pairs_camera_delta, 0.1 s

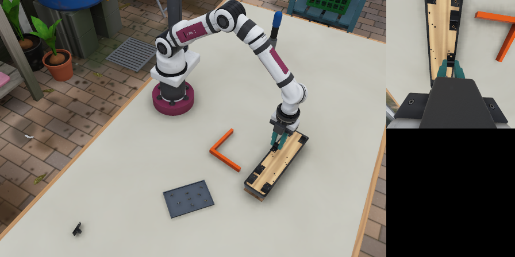R 285 52 1137, -1 62 78, -78 -50 39, 17. Camera 1764, 1 -63 -78

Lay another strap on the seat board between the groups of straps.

position x=+0 y=+10 z=+10 rotation rx=-0.1 ry=+0.2 rz=-0.1 grip=-5
